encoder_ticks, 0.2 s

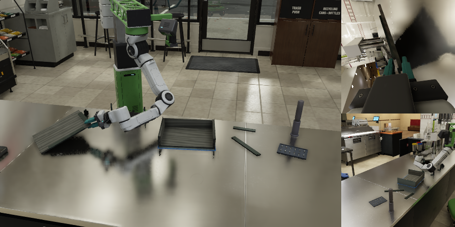R joints -31 44 93 92 -108 -60 160, 616 -370 93, -47 -80 -38, 9 39 -92, 23. Torso joints 381. Base. Camera 2275 -426 965, -85 28 -45, 32 95 -1
1694,2550,3108,3094,815,1362,3873,23,381,0,0,2048

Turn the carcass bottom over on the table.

1694,2552,3113,3087,847,1359,3921,29,381,0,0,2048
